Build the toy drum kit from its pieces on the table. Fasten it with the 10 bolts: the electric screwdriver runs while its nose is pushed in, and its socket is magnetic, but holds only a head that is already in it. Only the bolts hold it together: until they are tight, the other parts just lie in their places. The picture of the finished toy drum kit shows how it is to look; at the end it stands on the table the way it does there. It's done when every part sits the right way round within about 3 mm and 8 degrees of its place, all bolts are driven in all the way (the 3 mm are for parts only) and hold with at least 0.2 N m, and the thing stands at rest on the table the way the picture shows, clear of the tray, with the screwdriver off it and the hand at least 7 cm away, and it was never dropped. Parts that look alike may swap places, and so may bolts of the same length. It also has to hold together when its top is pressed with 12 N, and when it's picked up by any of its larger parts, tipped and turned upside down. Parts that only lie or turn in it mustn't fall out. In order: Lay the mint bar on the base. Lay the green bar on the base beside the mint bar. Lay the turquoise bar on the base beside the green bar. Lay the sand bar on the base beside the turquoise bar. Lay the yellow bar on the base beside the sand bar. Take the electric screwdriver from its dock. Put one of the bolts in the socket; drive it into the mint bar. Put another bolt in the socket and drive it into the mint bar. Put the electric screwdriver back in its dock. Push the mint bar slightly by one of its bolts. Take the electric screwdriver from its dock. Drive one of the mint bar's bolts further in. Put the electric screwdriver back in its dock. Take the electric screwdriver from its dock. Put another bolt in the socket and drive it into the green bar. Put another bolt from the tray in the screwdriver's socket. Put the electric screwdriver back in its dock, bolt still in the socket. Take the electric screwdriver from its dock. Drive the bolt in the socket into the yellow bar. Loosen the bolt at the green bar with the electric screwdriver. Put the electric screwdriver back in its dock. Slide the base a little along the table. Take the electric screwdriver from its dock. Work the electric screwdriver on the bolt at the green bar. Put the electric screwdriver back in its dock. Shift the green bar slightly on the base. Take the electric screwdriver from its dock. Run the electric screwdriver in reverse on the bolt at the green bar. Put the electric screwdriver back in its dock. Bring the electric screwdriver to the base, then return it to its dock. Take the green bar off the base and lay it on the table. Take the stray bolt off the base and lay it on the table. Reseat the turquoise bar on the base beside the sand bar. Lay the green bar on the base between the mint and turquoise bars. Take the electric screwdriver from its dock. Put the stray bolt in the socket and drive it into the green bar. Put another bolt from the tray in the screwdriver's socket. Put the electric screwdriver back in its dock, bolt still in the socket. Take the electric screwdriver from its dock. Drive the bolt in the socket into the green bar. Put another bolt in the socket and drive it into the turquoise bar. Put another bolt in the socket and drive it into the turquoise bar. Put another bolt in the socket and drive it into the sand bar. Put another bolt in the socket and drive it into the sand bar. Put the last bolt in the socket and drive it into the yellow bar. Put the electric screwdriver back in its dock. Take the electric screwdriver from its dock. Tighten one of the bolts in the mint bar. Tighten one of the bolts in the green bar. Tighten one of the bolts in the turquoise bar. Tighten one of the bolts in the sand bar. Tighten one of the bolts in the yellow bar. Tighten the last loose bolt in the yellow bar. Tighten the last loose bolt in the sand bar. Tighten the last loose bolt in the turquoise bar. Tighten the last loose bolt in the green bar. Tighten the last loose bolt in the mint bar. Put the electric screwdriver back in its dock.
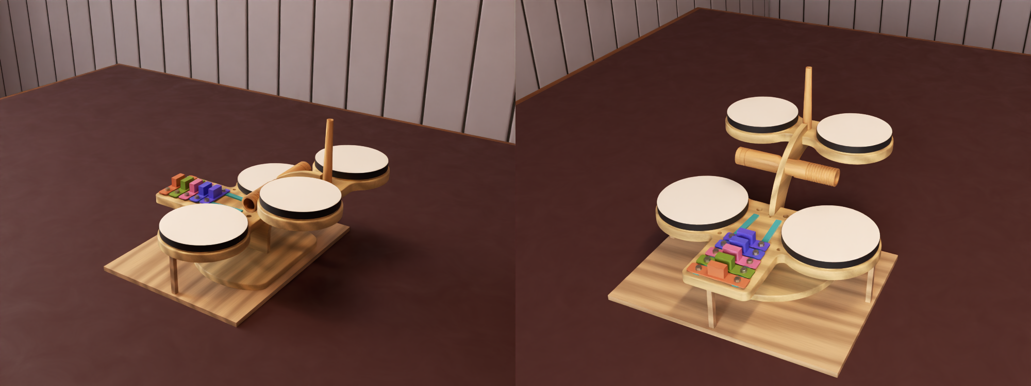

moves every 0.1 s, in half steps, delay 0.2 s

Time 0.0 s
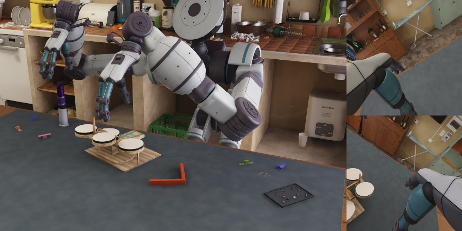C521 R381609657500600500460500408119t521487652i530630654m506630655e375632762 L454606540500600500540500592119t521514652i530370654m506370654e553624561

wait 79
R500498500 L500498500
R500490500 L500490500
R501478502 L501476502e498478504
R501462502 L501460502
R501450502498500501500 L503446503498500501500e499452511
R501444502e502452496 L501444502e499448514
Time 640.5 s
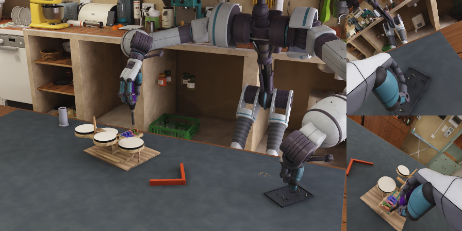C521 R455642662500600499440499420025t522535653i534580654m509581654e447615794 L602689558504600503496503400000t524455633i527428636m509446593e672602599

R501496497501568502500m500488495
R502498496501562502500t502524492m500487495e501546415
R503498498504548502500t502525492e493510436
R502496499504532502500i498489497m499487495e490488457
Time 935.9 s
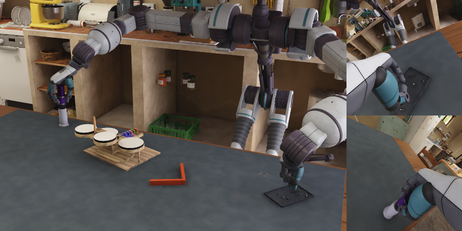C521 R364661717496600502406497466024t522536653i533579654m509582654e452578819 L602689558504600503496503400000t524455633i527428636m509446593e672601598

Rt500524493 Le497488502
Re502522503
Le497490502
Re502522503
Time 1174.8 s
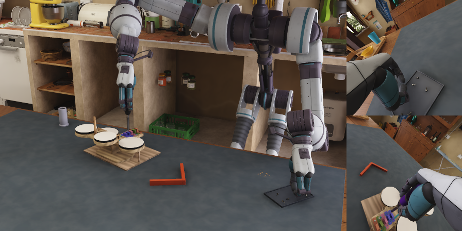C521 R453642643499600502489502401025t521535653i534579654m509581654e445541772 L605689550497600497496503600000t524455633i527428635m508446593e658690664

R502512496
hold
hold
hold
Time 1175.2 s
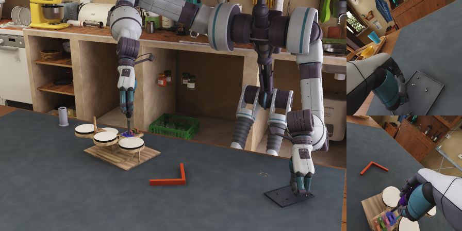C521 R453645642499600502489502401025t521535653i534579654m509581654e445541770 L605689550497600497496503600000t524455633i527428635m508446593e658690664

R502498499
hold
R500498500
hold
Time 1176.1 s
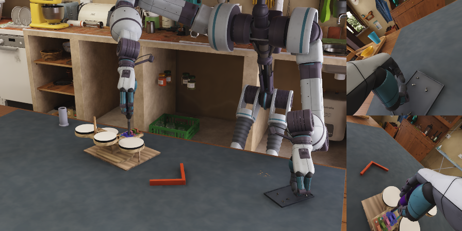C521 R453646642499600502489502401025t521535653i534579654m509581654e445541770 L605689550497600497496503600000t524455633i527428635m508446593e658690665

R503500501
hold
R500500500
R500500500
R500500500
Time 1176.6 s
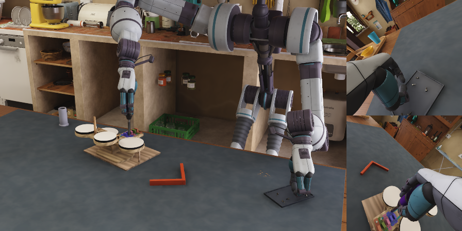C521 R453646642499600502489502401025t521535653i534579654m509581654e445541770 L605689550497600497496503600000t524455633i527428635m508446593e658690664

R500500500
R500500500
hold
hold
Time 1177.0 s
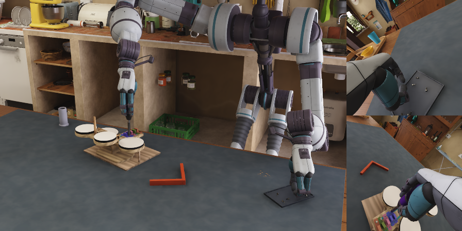C521 R453647642499600502489502401025t521535653i534579654m509581654e445542770 L605689550497600497496503600000t524455633i527428635m508446593e658690664

hold
hold
hold
hold
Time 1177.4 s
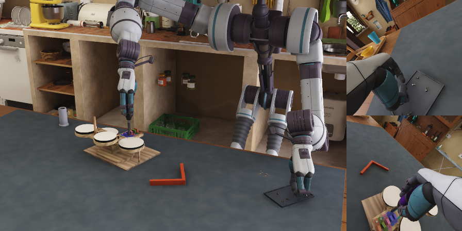C521 R453647642499600502489502401025t521535653i534579654m509581654e445542770 L605689550497600497496503600000t524455633i527428635m508446593e658690664

hold
R500500500
hold
R501502502
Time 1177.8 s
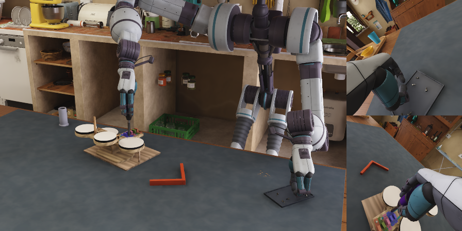C521 R453647642499600502489502401025t521535653i534579654m509581654e445542769 L605689550497600497496503600000t524455633i527428635m508446593e658690664

hold
Rt502524493
hold
hold
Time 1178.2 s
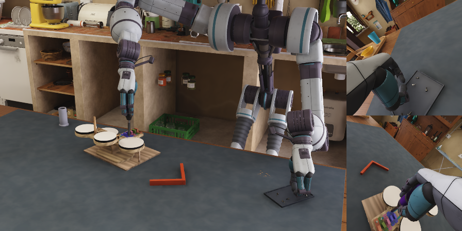C521 R453647643499600502489502401025t521535653i534579654m509581654e445542770 L605689550497600497496503600000t524455633i527428635m508446593e658690665

hold
hold
Re501494497
hold
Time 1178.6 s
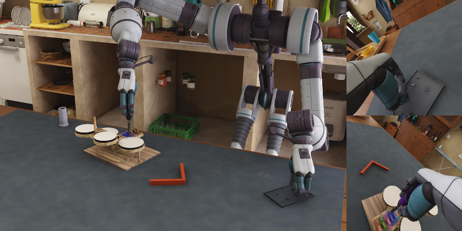C521 R453647643499600502489502401025t521535653i534579654m509581654e445542770 L605689550497600497496503600000t524455633i527428635m508446593e658690665

hold
hold
hold
hold
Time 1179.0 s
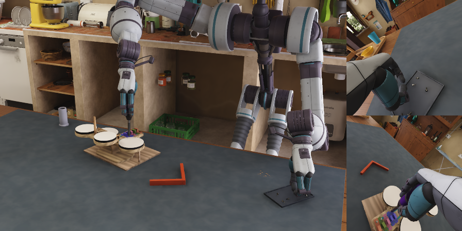C521 R453647643499600502489502401025t521535653i534579654m509581654e445541769 L605689550497600497496503600000t524455633i527428635m508446593e658689665

R500500500499500498500
R498498501
R497496502
R496496505
hold
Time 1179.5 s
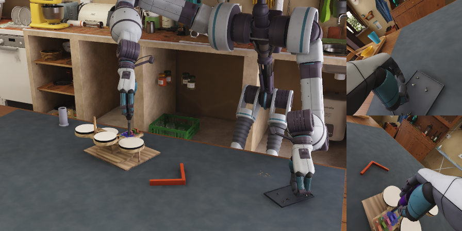C521 R453647643500600502489502401025t522535653i534579654m509581654e445541770 L605689550497600497496503600000t524455633i527428635m508446593e658690665

hold
R500498500
hold
hold
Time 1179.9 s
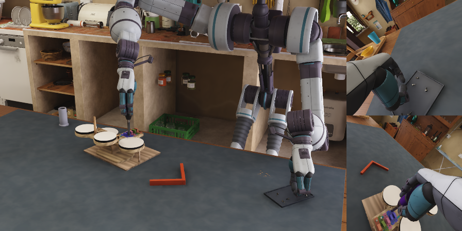C521 R453647643500600502489502401025t522535653i534579654m509581654e445542771 L605689550497600497496503600000t524455633i527428635m508446593e658689665

hold
hold
hold
hold
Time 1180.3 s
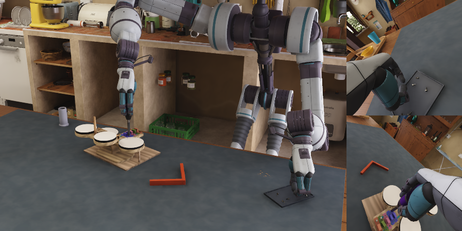C521 R453647643500600502489502401025t522535653i534579654m509581654e445542771 L605689550497600497496503600000t524455633i527428635m508446593e658689665

hold
hold
hold
hold
hold
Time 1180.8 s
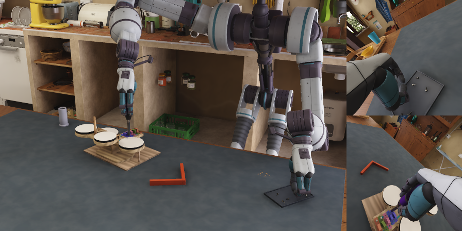C521 R453647643500600502489502401025t522535653i534579654m509581654e445542771 L605689550497600497496503600000t524455633i527428635m508446593e658689665

R498498501
R496500500
hold
R498500501
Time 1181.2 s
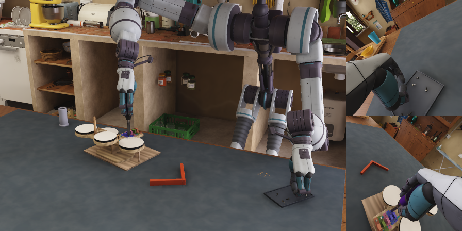C521 R452647643500600502489502401025t522535653i534579654m509581654e445542771 L605689550497600497496503600000t524455633i527428635m508446593e658689665

hold
hold
hold
R501502502
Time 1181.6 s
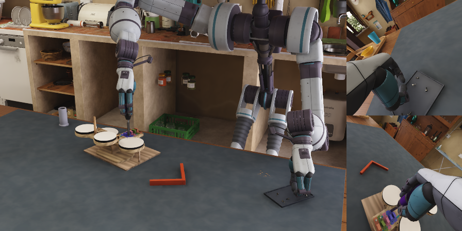C521 R452647643500600502489502401025t522535653i534579654m509581654e445542771 L605689550497600497496503600000t524455633i527428635m508446593e658689665

R499500503
hold
R497500499
hold
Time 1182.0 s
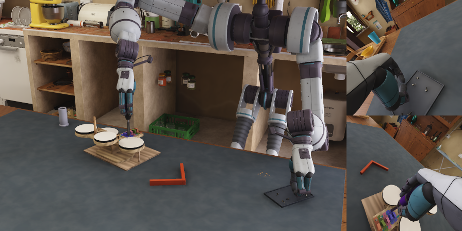C521 R452647644500600501489501401025t522535653i534578654m509581654e445542771 L605689550497600497496503600000t524455633i527428635m508446593e658689665

R498500497
hold
R501498497
R503498498
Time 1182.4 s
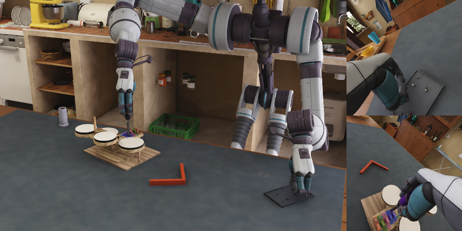C521 R452647643500600502489502401025t522535653i534578654m509581654e445542771 L605689550497600497496503600000t524455633i527428635m508446593e658689665

R504500500
hold
R502498503
hold
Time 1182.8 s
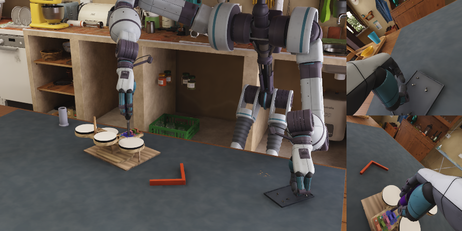C521 R452647643500600502489502401025t522535653i534578654m509581654e445542771 L605689550497600497496503600000t524455633i527428635m508446593e658689665

R500500504
R499500503
hold
R497500499
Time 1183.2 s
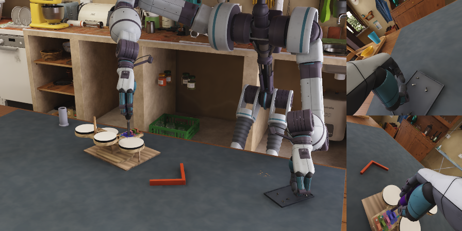C521 R452647644500600501489501401025t522535653i534578654m509581654e445542772 L605689550497600497496503600000t524455633i527428635m508446593e658689665

hold
R499500498
R502498499
R503500498
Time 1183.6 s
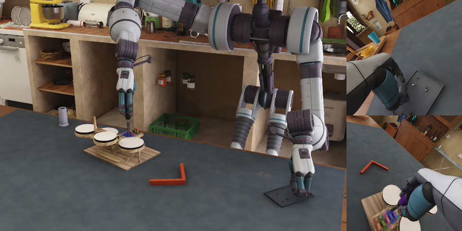C521 R452647644500600501489501401025t522535653i534578654m509581654e445542771 L605689550497600497496503600000t524455633i527428635m508446593e658689665

R503500498
R504500500
R503498501
R502498503
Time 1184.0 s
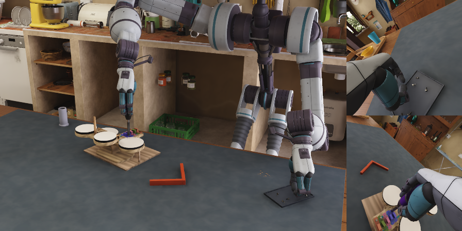C521 R453647643500600502489502401025t522535653i534578654m509581654e445542771 L605689550497600497496503600000t524455633i527428635m508446593e658689665

hold
R499500503
Rt501525492m500489496
R498500501
